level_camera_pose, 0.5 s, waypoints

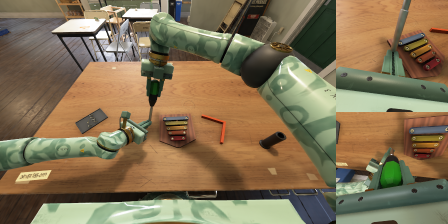R -59 322 339, -20 93 -30, 96 25 15, 34. L -95 466 284, 49 50 71, 83 0 -56, 3. Base. Camera 544, 0 80 60, 100 0 0
R485580335480593470596525515034 L476616321549550571583500444003 B500500500

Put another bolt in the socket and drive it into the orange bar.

R485580335480594471596525515000 L476616321549550572583500444018
